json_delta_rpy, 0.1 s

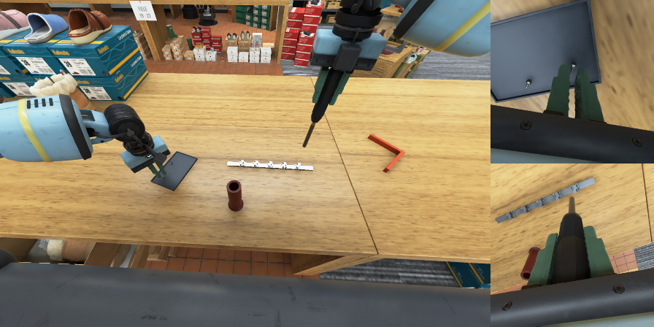R 571 -163 1041, -2 1 -100, -17 -99 -1, 27. L 505 305 793, 0 0 -100, -70 71 0, 8. Base. Camera 203 3 1259, 60 3 -80, 5 -100 0

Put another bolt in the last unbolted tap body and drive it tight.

{"right": {"grip": 0.00}, "left": {"position": {"x": 0.7, "y": 0.8, "z": 0.3}, "grip": 0.16}}
